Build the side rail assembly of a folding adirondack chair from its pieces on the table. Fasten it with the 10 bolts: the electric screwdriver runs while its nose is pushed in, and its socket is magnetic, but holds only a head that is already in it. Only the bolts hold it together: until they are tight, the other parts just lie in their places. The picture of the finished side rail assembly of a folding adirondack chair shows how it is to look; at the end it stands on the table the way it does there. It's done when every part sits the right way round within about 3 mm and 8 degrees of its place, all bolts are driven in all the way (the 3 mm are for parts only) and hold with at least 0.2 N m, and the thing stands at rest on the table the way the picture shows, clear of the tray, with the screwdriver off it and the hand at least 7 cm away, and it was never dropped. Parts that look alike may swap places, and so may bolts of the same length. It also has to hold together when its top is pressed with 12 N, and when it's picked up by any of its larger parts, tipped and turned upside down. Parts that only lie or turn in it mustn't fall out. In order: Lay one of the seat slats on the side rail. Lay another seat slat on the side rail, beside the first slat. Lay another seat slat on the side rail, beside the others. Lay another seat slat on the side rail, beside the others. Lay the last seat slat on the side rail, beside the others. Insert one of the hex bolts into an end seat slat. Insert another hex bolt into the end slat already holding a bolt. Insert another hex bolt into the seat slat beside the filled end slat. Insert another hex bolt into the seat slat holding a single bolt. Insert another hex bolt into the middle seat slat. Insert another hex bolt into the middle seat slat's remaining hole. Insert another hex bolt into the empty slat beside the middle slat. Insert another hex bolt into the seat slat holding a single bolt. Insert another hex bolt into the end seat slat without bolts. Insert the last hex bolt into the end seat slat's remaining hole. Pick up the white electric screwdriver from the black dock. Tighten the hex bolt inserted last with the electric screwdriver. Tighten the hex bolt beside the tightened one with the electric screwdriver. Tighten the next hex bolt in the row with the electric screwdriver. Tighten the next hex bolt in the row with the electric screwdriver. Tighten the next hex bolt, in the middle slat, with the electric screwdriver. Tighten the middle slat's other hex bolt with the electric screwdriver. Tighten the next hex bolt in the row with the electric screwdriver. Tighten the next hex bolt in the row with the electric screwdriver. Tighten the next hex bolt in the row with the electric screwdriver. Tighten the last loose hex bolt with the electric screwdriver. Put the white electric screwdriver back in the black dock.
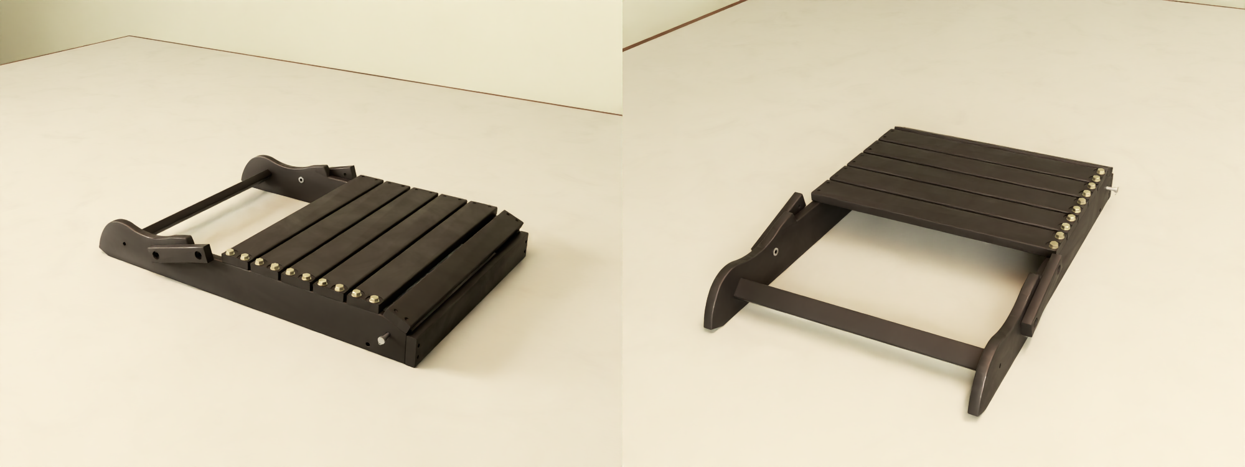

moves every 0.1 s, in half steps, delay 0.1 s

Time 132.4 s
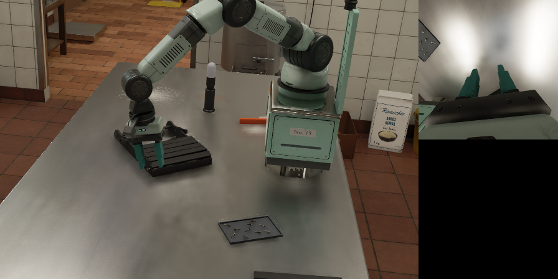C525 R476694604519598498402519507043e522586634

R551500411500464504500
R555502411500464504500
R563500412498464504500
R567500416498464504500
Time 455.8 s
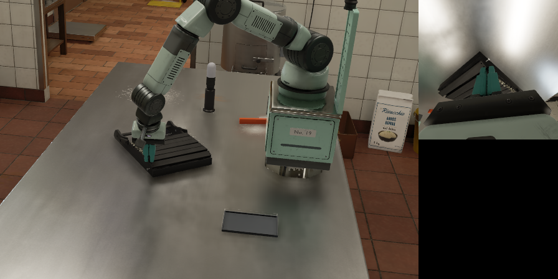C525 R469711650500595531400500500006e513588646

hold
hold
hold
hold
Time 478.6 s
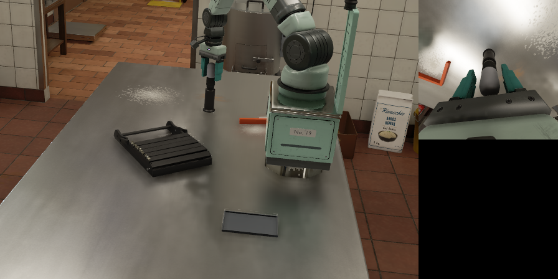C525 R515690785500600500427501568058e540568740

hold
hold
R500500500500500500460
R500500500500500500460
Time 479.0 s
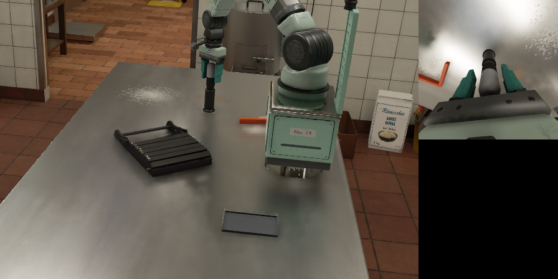C525 R515691785500600500427500568058e540569740

R500500500500500500460
R500500500500500500460
R500500500500500500464
hold
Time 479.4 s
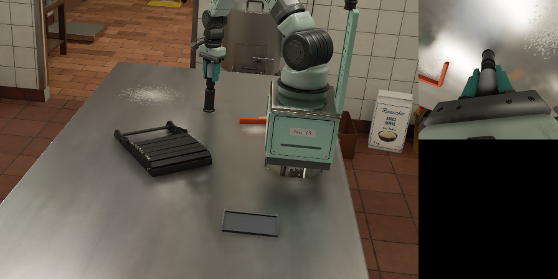C525 R514691785500600500427500568035e540569740

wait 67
R503498498
R503494498
R502484499
R502472499
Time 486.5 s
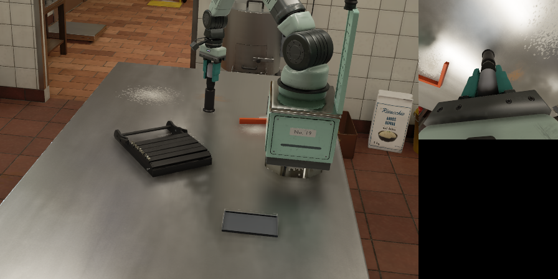C525 R514691785499600500427499568035e540569740

R500452500
R498434501e525464479
R494422501500498500500
R491416500
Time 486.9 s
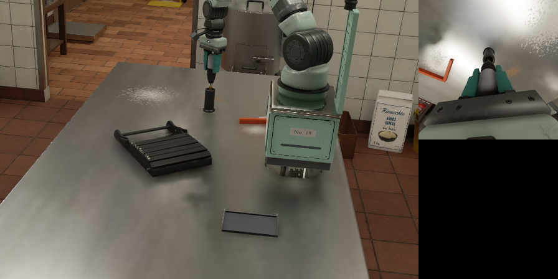C525 R515680785500600500427500568035e542564737

R478424485500494500500
R462436466500488500500
R447456447500482500500
R436470435500478500500
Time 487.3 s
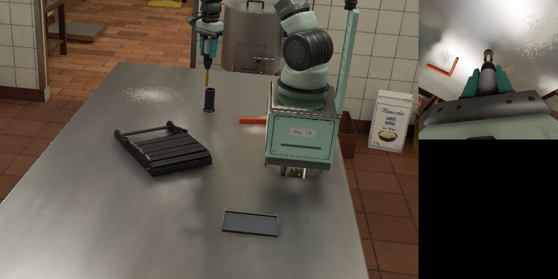C525 R509666780500600500423500564035e546557729

R434486427500474500500
R435494426500474500500
R434496420500474500500
R437498416498474501500
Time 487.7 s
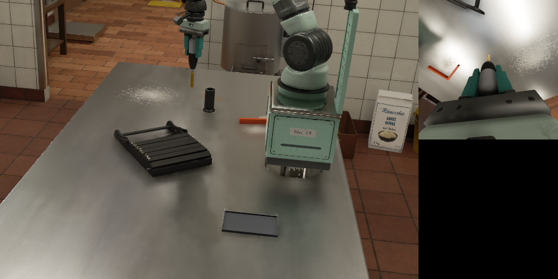C525 R493663764500600500412500547035e541555720

R438496411498474501500
R441496412500474500500
R447496410500474500500
R454498407500474500500
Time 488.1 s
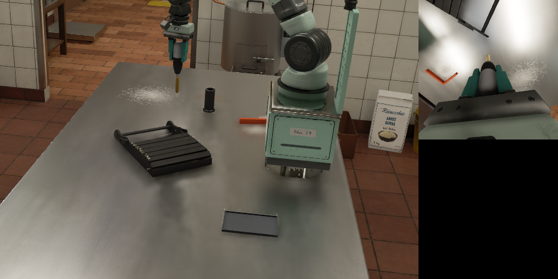C525 R482663748500600500405500531035e537555714

R461502403500474500500
R461504395500474500500
R464504396498474501500e488500470
R467502397498474501500
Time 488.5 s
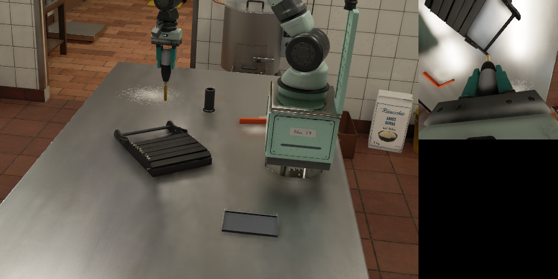C525 R474664727500600500401500513035e534554706

R472500398500474500500
R480498399500474500500
R485500400500472500500
R489506403500474500500
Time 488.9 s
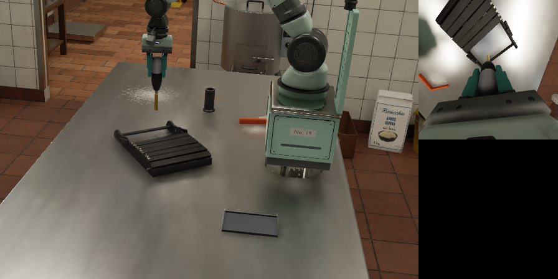C525 R468664706500600500400500494035e531554699

R495512397500474500500
R504518397498474501500
R509520394498474501500
R510520396500474500500
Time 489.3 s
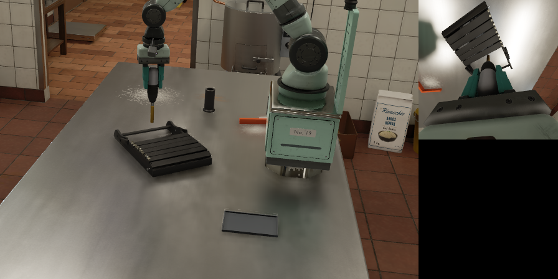C525 R468668682500600500404500473035e529555689

R511522397500474500500e486512462
R516528402500474500500
R518532414500478500500
R518536426500482500500
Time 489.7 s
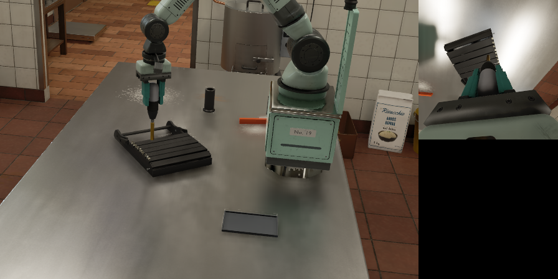C525 R470673664500600500410500457035e526557683

R511530450500488500500
R507522468498492501500
R501510486498496501500
hold
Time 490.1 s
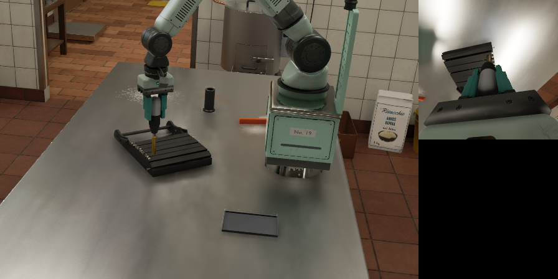C525 R472679654500600500413500450035e523561676

hold
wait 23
R499500498
R495500496
R492500493
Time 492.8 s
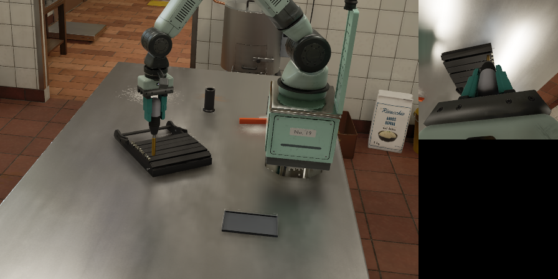C525 R472679654500600500413500450035e523561676

R491498492
R492498491
R492498491
R493500492
